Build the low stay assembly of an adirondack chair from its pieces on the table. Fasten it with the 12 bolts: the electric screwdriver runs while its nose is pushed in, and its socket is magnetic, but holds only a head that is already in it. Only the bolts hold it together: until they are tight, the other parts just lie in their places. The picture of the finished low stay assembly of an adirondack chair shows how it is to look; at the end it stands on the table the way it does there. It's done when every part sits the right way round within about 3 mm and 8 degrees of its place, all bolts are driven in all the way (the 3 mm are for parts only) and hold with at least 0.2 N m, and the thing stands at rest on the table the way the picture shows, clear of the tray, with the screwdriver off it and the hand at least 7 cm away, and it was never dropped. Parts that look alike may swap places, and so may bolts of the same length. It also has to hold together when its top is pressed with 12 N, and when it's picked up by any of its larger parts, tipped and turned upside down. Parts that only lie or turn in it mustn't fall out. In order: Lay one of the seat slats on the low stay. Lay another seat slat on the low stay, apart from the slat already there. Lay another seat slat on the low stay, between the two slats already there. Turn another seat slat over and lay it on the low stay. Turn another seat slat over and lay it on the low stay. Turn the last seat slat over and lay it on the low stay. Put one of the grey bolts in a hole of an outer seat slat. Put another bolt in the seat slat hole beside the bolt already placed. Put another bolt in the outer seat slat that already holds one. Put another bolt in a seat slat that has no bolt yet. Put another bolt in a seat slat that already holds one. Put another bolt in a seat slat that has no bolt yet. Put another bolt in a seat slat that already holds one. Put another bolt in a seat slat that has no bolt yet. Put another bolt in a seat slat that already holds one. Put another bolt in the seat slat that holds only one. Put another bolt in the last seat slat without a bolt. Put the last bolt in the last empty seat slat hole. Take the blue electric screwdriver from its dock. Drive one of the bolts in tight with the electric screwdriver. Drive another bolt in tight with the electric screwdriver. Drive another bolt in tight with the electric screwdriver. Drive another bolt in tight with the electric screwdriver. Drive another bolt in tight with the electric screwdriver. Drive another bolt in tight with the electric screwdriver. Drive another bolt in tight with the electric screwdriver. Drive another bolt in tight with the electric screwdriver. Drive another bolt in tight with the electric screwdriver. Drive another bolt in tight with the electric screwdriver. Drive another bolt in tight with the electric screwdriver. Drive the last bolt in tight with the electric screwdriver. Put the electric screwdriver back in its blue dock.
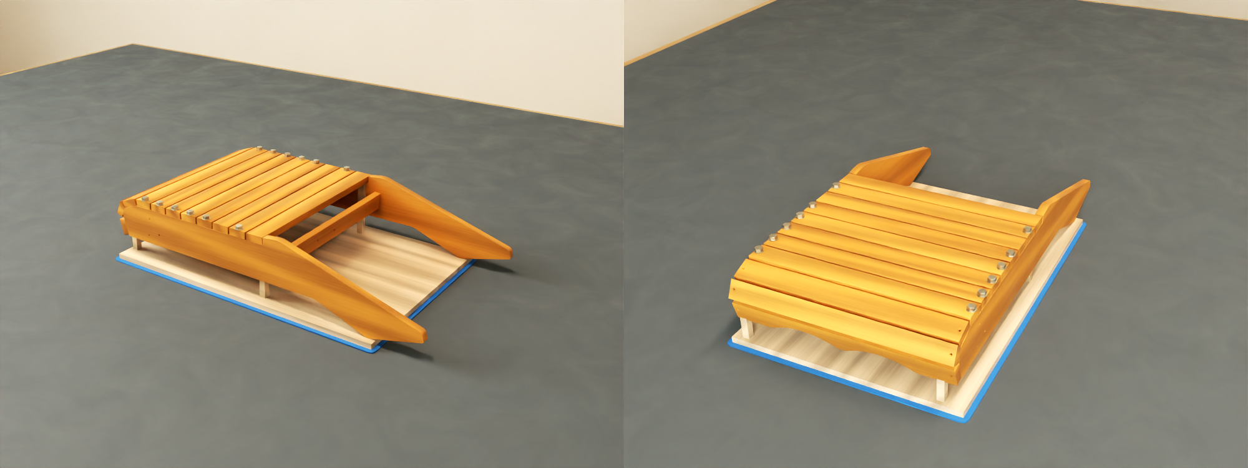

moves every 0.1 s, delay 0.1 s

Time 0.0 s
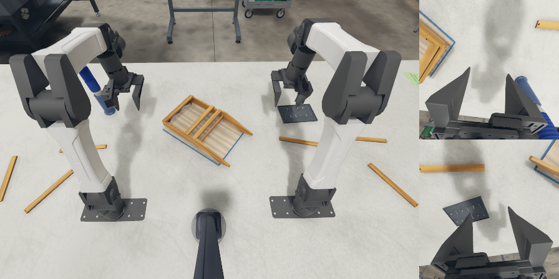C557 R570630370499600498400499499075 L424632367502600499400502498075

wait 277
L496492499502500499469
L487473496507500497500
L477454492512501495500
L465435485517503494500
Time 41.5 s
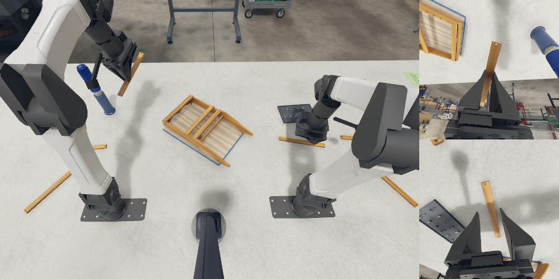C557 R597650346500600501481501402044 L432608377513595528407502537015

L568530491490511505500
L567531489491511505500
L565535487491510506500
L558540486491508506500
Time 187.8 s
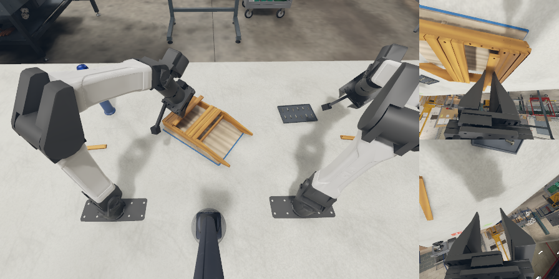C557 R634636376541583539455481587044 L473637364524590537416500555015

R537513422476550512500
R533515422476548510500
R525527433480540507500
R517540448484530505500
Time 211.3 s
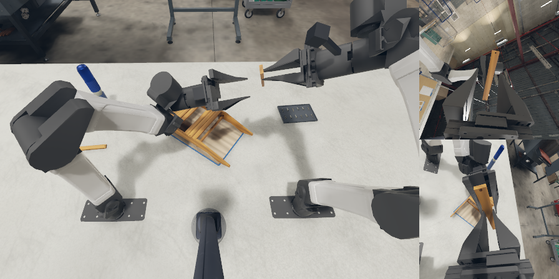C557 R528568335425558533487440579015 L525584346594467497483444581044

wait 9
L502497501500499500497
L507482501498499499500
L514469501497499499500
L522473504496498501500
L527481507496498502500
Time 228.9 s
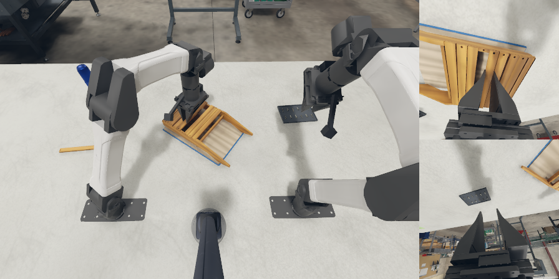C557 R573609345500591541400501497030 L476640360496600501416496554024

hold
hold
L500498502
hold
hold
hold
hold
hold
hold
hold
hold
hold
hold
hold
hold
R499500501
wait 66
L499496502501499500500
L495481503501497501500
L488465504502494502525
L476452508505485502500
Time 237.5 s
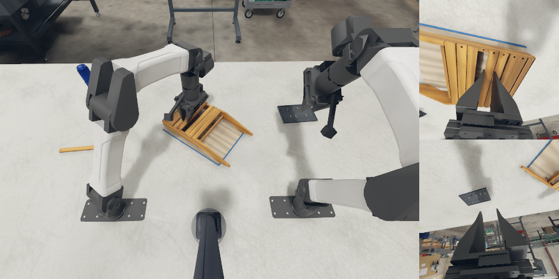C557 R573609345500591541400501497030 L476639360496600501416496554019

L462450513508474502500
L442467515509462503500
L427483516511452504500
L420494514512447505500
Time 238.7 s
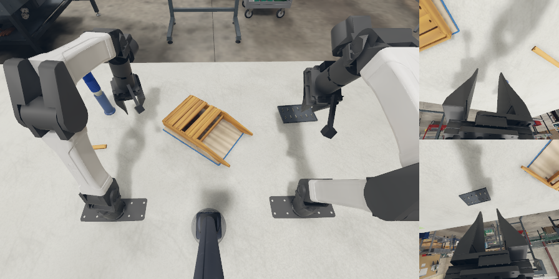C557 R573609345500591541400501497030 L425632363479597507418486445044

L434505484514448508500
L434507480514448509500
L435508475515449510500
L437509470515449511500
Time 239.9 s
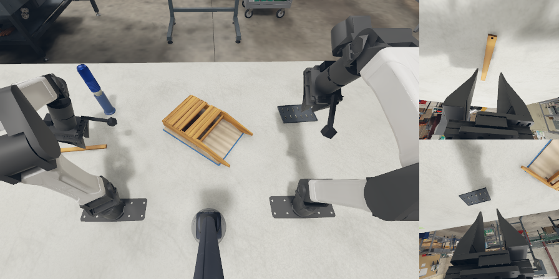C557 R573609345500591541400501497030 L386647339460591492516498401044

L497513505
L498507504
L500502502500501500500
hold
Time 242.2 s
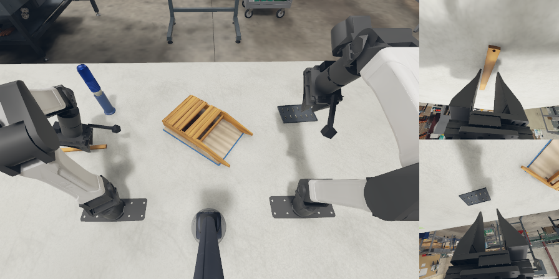C557 R573609345500591541400501497030 L384656340458590491516497401032

L499500501
L499499500
hold
L499499500
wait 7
L500497502502501501500
L501493504503502501500
L500494504
L499497502501500501500
L499499501501500500500
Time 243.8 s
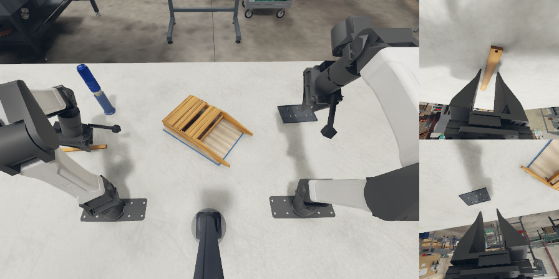C557 R573609345500591541400501497030 L384655340458590492515499401032

hold
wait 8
L500500501500500500478
hold
hold
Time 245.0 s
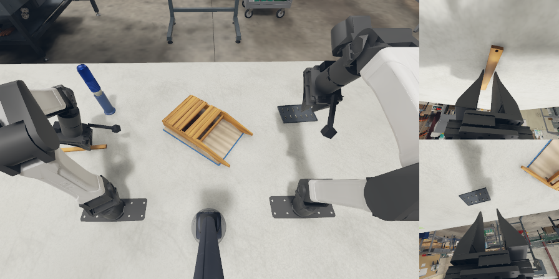C557 R573609345500591541400501497030 L384655340458590492516499401015

hold
hold
L499500501500500500494
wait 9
R495502506502498501514 L501494502
R483505523507491504500 L504476503501502499500
R468508541513484507500 L509458507502502497500
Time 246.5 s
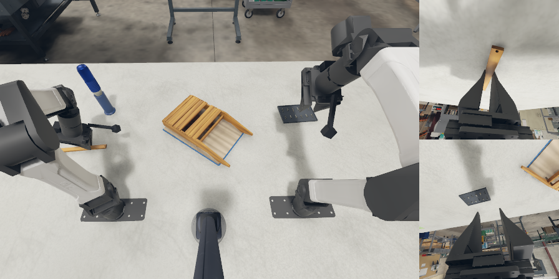C557 R573609345500591541400501497044 L384655340458590492516499401015

R453510559520477511500 L518445513506502493500
R442510569525472513500 L530440524512503489500
R437505571529470514500 L549446535517505482500
R433499569531469514500 L565456540519507475500
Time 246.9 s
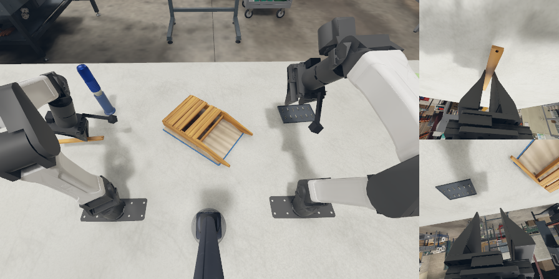C557 R561612359482583553403494477044 L387641346462592501513506401015

R428494564532468514500 L575462541519509470500
R424491559533467514500 L577462540519510469500
R421488551533465514500 L577457535519509469500
R419485542534464514500 L575451529518509470500
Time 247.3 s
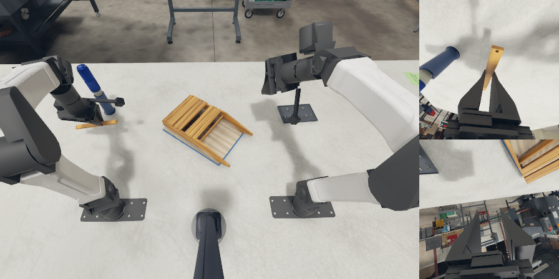C557 R546612372461567563412492454044 L403635356482597515506517402015

R417480532536463514500 L575445522516510470500
R414476521537462514500 L574440517515510470500
R413474508539461514500 L573436512514511469500
R413473498540460514500 L572434506512511469500
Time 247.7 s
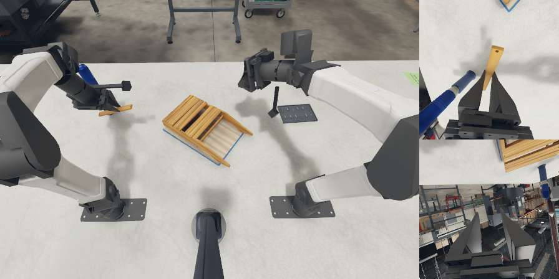C557 R522609380432541560434500425044 L424622363510595530501530405015

R416472488541460514500 L571433500510512469500
R420472479541460515500 L570432494509513469500
R425472469542461515500 L569431487508513469500
R431472459542462515500 L568430480507514468500
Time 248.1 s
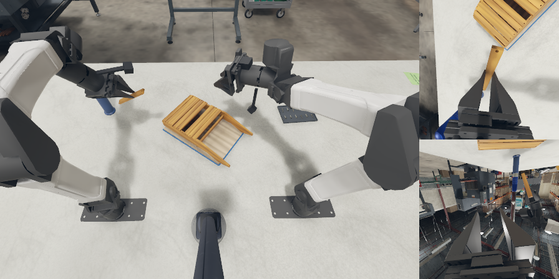C557 R500604376411515542461519410044 L441607364536586535498539408015

R439475449541463515500 L565429475505514468500
R446476448538468514500 L562427471504515468500
R452474466531478511500 L558424468503516469500
R456476486521488508500 L554426466502516470500
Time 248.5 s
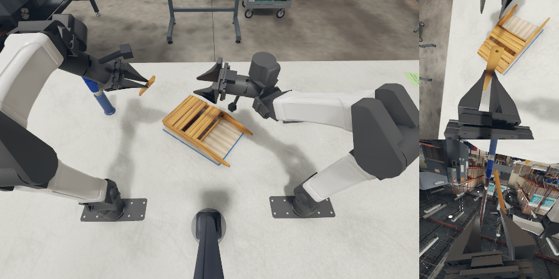C557 R484599363401496515484543411044 L457592359560573532496543410015

R464487501511496504500 L550436470503513475500
R471496509503500500500 L544452477503509481500
R480499511 L533475486501503490500
R488501508 L521492496501499497500
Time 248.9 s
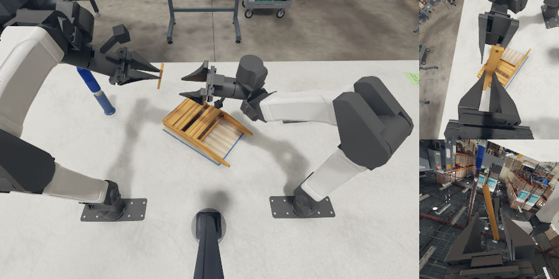C557 R476597362401492510488549414044 L469579352575561525493545411015

R494502504 L513501501
R499502502500501500500 L507505502
R500500501500500500500 L503504502500498501500
L501500502
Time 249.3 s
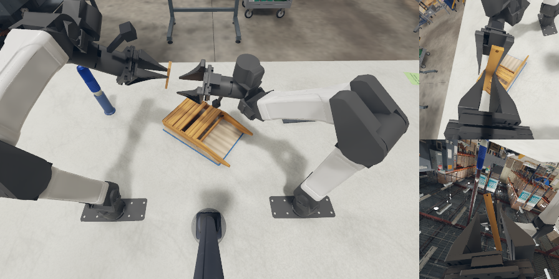C557 R475597363401492511487548413044 L472579352576560525494545411015

hold
R499500500
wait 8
R497500500500500500497
R486501503500503498500
R474502505499506496500
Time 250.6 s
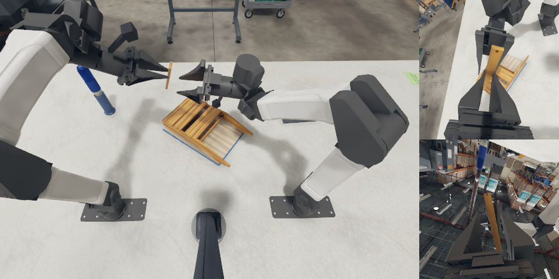C557 R475597363401492511487548413041 L473579352576560525494545411015

R469501505
R469499505
R480501505499504497500
R490503507498503498500
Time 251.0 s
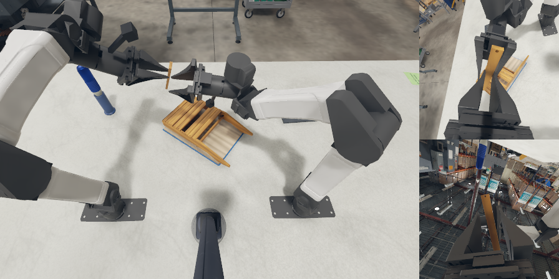C557 R467596362401493512486549414041 L473579352576560525494545411015

R497502505499502499500
R501500503500500500500
R502499502
hold
hold
R500499500
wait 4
R501496500501501501500
R505486501503503502500
R507481502503504503500
R505489502502503502500
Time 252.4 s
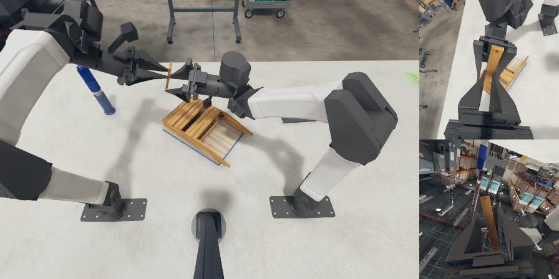C557 R467596363401494514484548414041 L473579352576560525494545411015

R502496500501501501500
R501500500
R501502500500500500500
R501502500
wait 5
R501501500500500500469
hold
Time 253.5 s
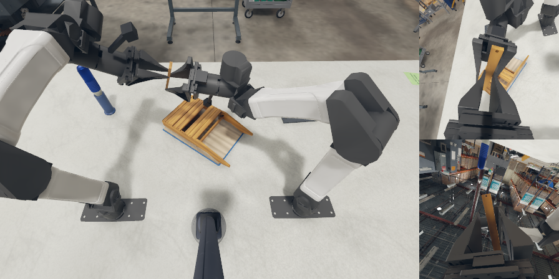C557 R467595363401493515484548414041 L473579352576560525494545411015

hold
L499498501501499500500
hold
hold
R501501500500500500494
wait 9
L500499500501500500514
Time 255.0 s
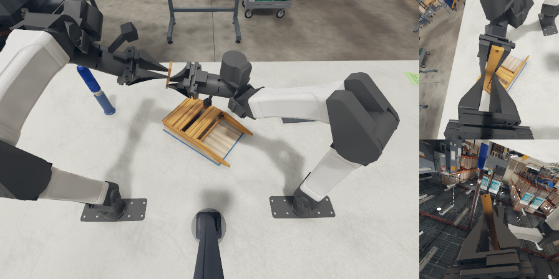C557 R467595363401493515484548414015 L472579352576560526494545411015

hold
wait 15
R505504501501500500500 L496495498
R517512504503499500500 L485486490500502499500
R530523512506500498500 L475476484504505500515
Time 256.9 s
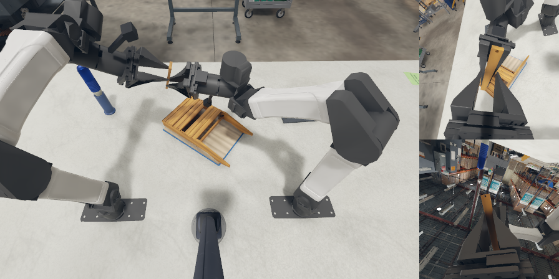C557 R467595363401493515484548414015 L472579352576560526494545411029

R540539529513502491500 L470468485518509502500
R542541545520505486500 L477470492530512504500
R532523553526507484500 L498492505530511506500
R516508547526507485500 L515511516523508506500
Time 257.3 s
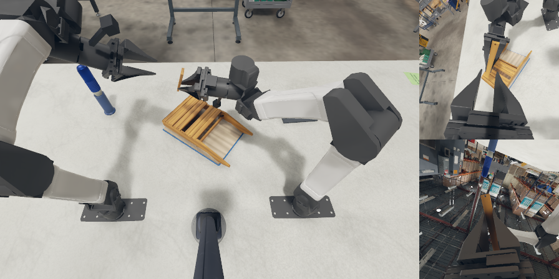C557 R478602371402498519483556419015 L464573351575559532491556418035

R495488523519504491500 L522517518515503504500
R481470503512501497500 L522518515507500502500
R478475494505500500500 L515512512503497501500
R481489491500499500500 L507504508502497500500
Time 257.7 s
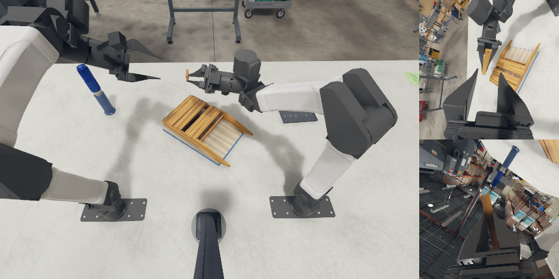C557 R479602379403503523485570430015 L470578353575557533483565426044

R491498495 L503499505501498500500
R500502501 L500497502
R503501503
R502501503499501500500 L500497500500500500500
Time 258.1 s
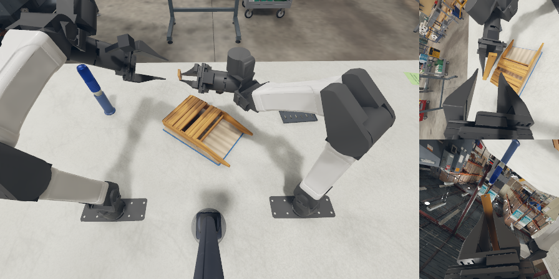C557 R475601376402503521487570430015 L471578355575557534485565426044

R502501502
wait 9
L500498500500500500497
L506501503501496499500
L516507508502492497500
L522511510503489496507
L523512508
L517509511502492498500
L510507515501494499500
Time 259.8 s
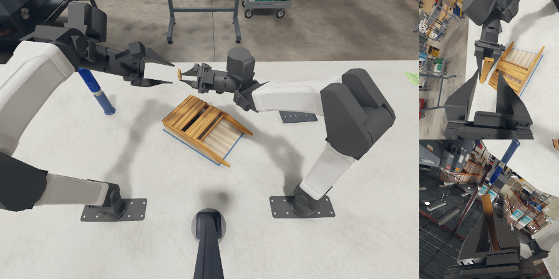C557 R475601376402503521487570430015 L477582354575556536489564424041

L504504513501497500500
L500501506501499500500
L499500502
hold
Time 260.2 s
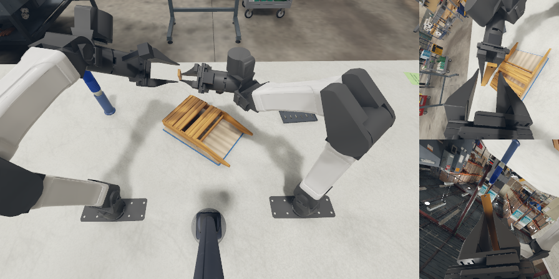C557 R475601376402503521487570430015 L478582356575554539491566425041

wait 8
L500500500500501500469
hold
hold
hold
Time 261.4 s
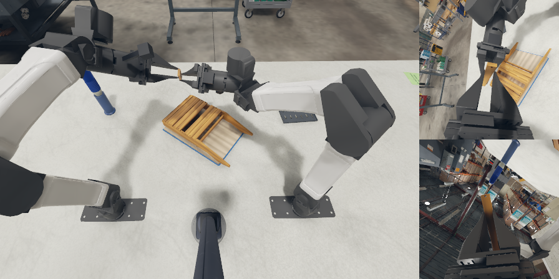C557 R475601376402503521487570430015 L478582356575554539491566425015

hold
hold
L500500500500501500494
hold
hold
hold
hold
R501501502499501500514
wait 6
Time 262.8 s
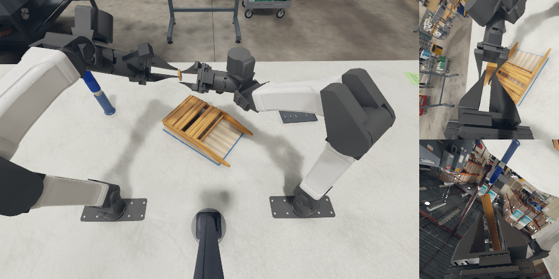C557 R475601376402503521487570430029 L478582356575554539491566425015

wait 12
R502501501 L499500500
R513498497500500501500 L488499501500502500500
R528495491501498501515 L473498503500504499500
R542499485499496500500 L467505508498503498500
R551503481496493498500 L471514513496502496500
R526501489496494498500 L491511507497502497500
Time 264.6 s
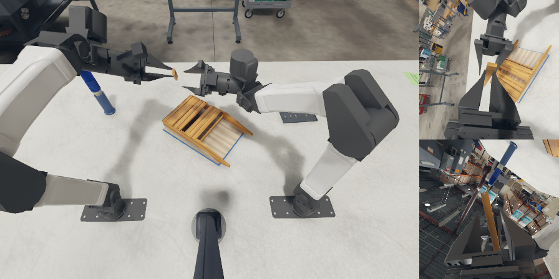C557 R482603375402504521487569428044 L471583359573555540493566425015

R490503500496496498500 L512503498499500498500
R469507504497497498500 L519498494
R466506507498498499500 L519497493
R474505507 L510497496501499500500
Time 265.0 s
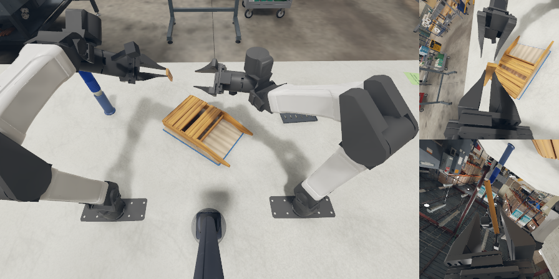C557 R483602375402505518490568427044 L472585360575554537492563423015

R487504505 L501497501501499500500
R496501505
R499498503501501500500 L498500502
R500497502 L498500502
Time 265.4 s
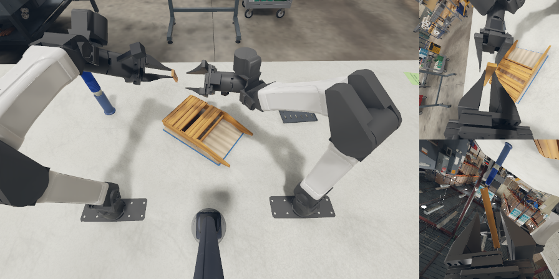C557 R480604375402506517491567427044 L473584359575554538493564423015

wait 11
R498498502500500500496
R490499503499503500500
R480501505498506499500
R475500505498507499500
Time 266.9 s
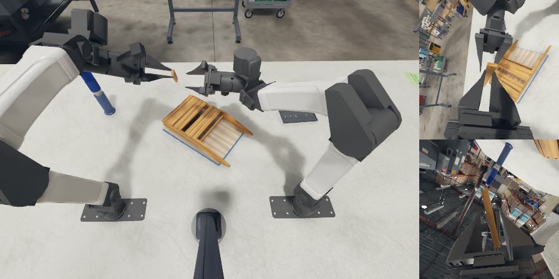C557 R479603375402506518490567427040 L473584359575554538493564423015

R473498504499505500500
R480499504500504500500
R489499506500503500500
R496498506501502500500
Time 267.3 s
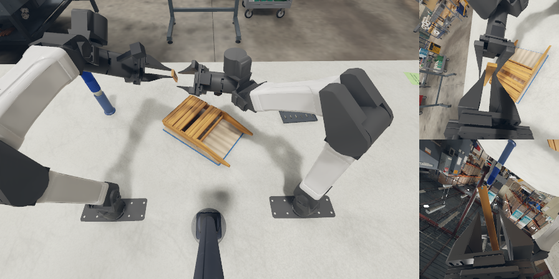C557 R473602375402505521488568428040 L473584359575554538493564423015

R500497504
R500497503500500500500
R500498502
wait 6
R499499502
R497502503500500501500
R496504504499500502500
R495504505499500503500
R495503505
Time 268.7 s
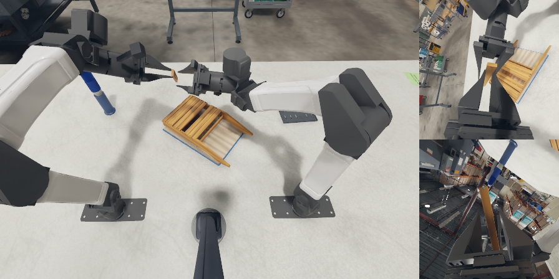C557 R473602375402505521488568428040 L473584359575554538493564423015

R497500503500500502500
R499496501
R500494500501500501500
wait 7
R500494500502500501500
R499490501505500502500
R499487501506500503500
R499491501505500502500
